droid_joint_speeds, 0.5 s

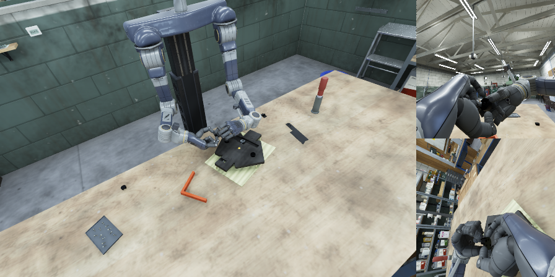R joints 23 2 0 94 71 -82 34, 452 -113 200, 0 100 0, 87 0 -50, 11, tips 17 28 107, 18 64 108, 6 45 65, -10 42 58, -21 41 52. L joints -12 20 -5 61 108 -69 -74, 451 -127 198, -19 -92 -35, -47 40 -79, 21, tips 17 -21 106, 17 -72 107, 6 -44 74, -10 -40 66, -22 -39 60. Torso joints 632. Base. Camera 1070 -433 829, -67 30 -68, 50 86 -12

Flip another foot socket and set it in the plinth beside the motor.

[0.00, 0.00, 0.00, 0.00, 0.00, 0.00, 0.00, 1.00, 0.000, 0.000, 0.000, 0.000, 0.000, 0.000, 0.000, 0.000, 0.000, 0.000, 0.000, 0.000, 0.000, 0.000, 0.000, 0.00, 0.01, 0.00, 0.00, 0.00, -0.01, 0.00, 0.85, 0.000, -0.009, 0.000, 0.000, 0.008, 0.000, 0.000, 0.000, 0.000, 0.000, 0.000, 0.000, 0.000, 0.000, 0.000, 0.000, 0.000, 0.000, 0.000]
